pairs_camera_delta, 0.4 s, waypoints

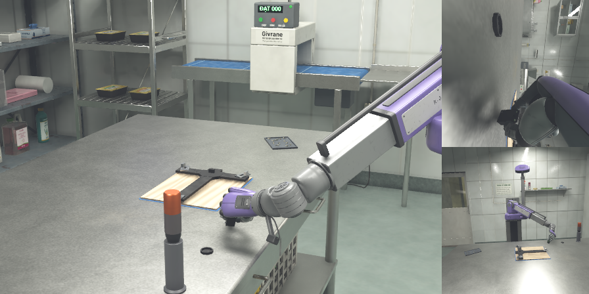R 29 182 1574, -7 35 93, -98 -20 0, 3, tips 15 31 122, 16 65 123, 7 33 75, -8 30 67, -17 30 60. Base. Camera 652, -1 -96 -28

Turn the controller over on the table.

position x=-1 y=+11 z=-7 rotation rx=-0.1 ry=+0.0 rz=-0.1 grip=-3 thumb thumb_x=+0 thumb_y=+5 thumb_z=-2 index index_x=+1 index_y=-7 index_z=-1 middle middle_x=+0 middle_y=+0 middle_z=+0 ring ring_x=+0 ring_y=+0 ring_z=-2 little little_x=+1 little_y=+0 little_z=+1
